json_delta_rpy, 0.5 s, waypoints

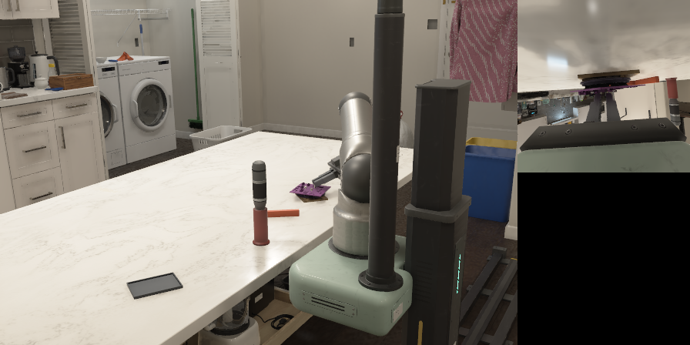R 423 -454 47, 59 71 -37, -77 64 0, 9. Base. Camera -466 1115 604, 56 -78 -28, -82 -58 -3

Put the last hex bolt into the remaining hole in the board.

{"arm": {"position": {"x": 1.3, "y": 1.2, "z": -3.1}, "grip": 0.06}, "base": {"forward": 0.0, "left": 0.1, "turn_left": 0.0}}
